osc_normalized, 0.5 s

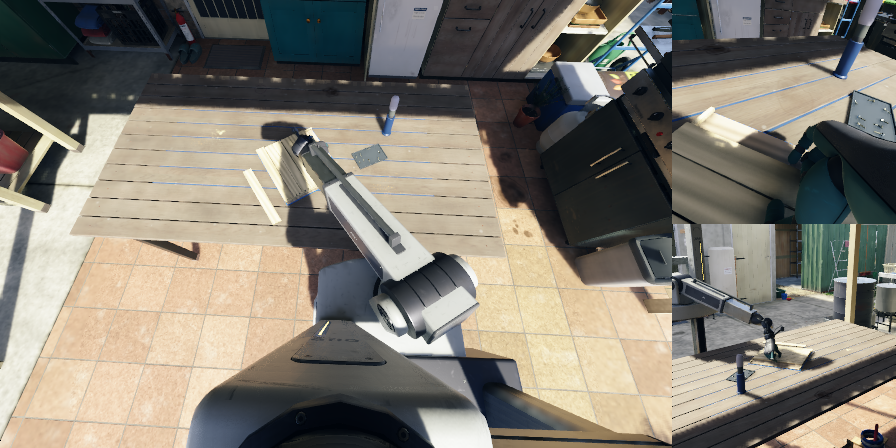R 700 297 18, 26 35 -90, 53 -83 -16, 22, tips 17 19 106, 17 78 105, 7 34 80, -8 28 70, -17 31 62. Base. Camera 10 174 884, 36 1 -93, 3 -100 0

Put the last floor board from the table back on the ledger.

[-0.003, -0.007, 0.043, 0.000, 0.000, 0.000, 0.49, 0.000, 0.000, 0.000, 0.000, 0.000, 0.000, -0.005, 0.009, 0.020, -0.007, 0.022, 0.032, -0.006, 0.004, 0.047, 0.000, 0.000, 0.000]
